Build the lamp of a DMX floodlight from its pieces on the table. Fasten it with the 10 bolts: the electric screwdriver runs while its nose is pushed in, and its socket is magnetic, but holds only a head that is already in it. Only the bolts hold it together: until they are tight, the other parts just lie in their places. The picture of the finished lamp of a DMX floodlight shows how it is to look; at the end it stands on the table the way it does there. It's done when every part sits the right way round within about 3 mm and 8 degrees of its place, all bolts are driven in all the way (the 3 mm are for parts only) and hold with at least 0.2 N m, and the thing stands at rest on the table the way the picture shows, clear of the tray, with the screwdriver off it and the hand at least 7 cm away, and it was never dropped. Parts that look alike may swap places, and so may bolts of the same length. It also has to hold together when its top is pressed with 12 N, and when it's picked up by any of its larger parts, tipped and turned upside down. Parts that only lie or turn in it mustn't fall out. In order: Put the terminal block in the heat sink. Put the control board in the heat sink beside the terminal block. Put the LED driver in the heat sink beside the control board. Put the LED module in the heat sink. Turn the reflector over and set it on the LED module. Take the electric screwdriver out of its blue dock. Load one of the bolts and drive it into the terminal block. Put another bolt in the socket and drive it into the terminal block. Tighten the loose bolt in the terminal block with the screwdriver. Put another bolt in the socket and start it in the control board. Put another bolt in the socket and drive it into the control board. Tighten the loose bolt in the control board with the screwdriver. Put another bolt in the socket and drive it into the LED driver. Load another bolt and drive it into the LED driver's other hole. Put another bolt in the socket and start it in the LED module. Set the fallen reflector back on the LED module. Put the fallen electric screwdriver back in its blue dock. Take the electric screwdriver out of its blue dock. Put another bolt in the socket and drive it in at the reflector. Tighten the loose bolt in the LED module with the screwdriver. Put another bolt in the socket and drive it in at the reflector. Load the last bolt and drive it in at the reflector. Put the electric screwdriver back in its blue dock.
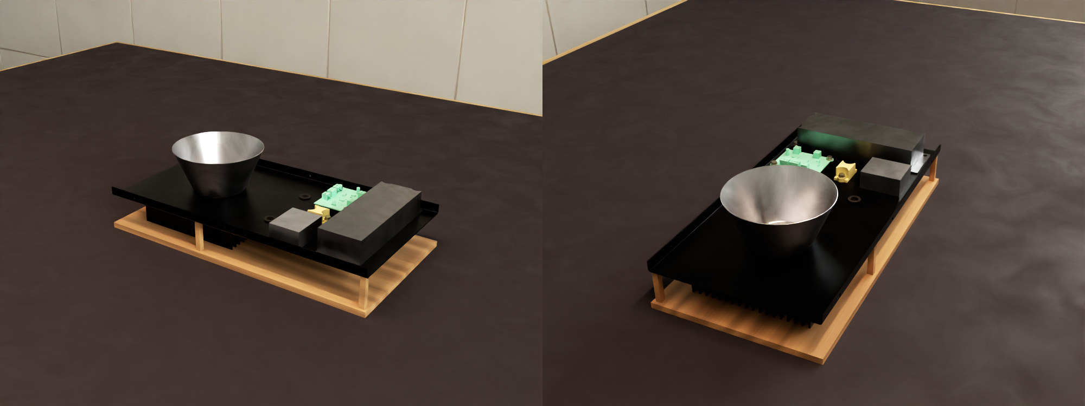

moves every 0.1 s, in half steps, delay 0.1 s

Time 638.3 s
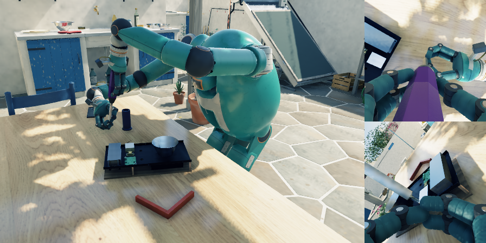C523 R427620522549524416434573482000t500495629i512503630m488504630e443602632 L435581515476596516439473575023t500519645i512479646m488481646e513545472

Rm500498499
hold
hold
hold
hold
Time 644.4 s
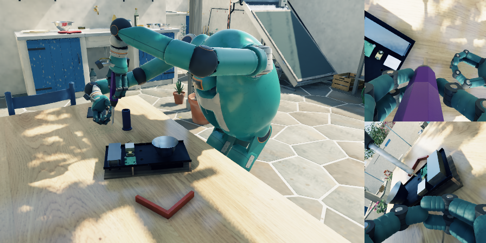C523 R423618531549528417432571484000t500494629i512504630m488505630e441599639 L438582508480597512438478576023t500519645i512479646m488481646e515544470

R462504602531490540500i500505501 L520520401487500487500m500510497
R462504602533486541500 L520520401487500487500
R463508600535484537500 L521524402485500486500
R463506600535484537500 L518522407487500487500
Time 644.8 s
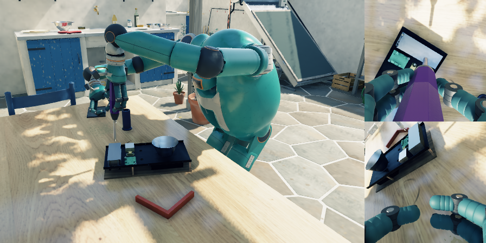C523 R415619552543555428416554491010t500486630i512513631m488513630e438586652 L442586487490599504437491577023t500519645i512479646m488481646e519545466

R467512598535482535500 L513528432491500492500
R467514595536482533500 L509532461493500496500
R467518595538480534500 L503530485
R467522598539478532500 L501520496
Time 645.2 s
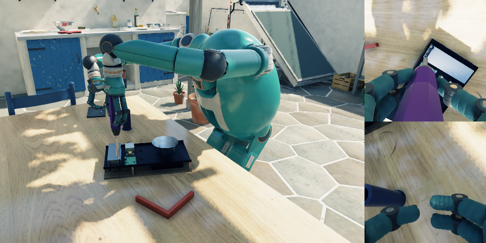C523 R407622573532581451405531491011t500485630i512513631m488513630e438575659 L446593470498600496437501577023t500519645i512479646m488480646e521546465

R467526598540478531500e503464521 L501510503
R467530595539478528500
R467534595540478526500
R466538592541478525500 L500496500
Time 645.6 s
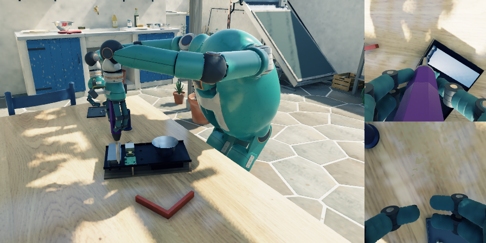C523 R398629597513598483403510480011t500485630i512513631m488513630e439568664 L446597469498600495437503577023t500519645i512479646m488480646e521548464

R470538583539478521500
R476538570534482517500
R485536545521490511500
R493530522511496505500
